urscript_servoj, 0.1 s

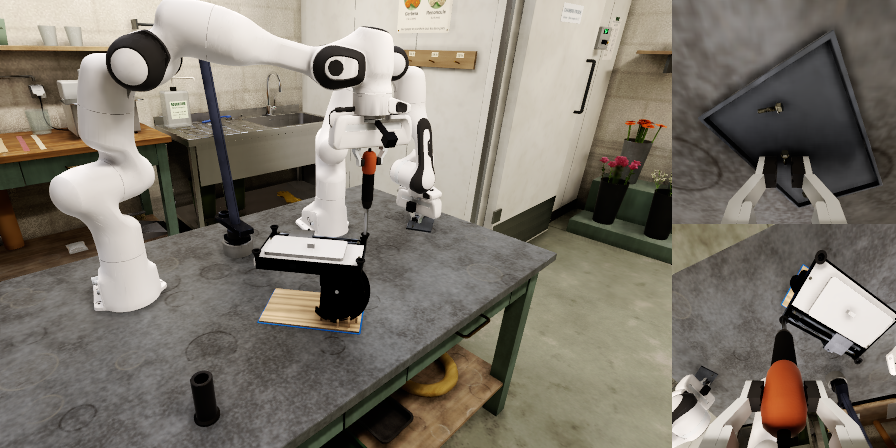R joints 28 16 25 89 -8 76 -106, 478 127 402, 2 -1 -100, -34 -94 0, 34. L joints -53 19 -3 159 28 2 -174, 226 678 16, 0 0 -100, 100 -1 0, 12. Camera 1133 -550 649, -69 60 -41, 65 76 2
servoj([0.4957, 0.2737, 0.4329, 1.5599, -0.1429, 1.3211, -1.8460]) # right
rq_move(146) # right
servoj([-0.9188, 0.3399, -0.0541, 2.7722, 0.4852, 0.0311, -3.0285]) # left
rq_move(216) # left

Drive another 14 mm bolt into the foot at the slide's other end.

servoj([0.4951, 0.2731, 0.4331, 1.5583, -0.1411, 1.3227, -1.8470]) # right
rq_move(255) # right
servoj([-0.9173, 0.3387, -0.0541, 2.7738, 0.4850, 0.0320, -3.0274]) # left
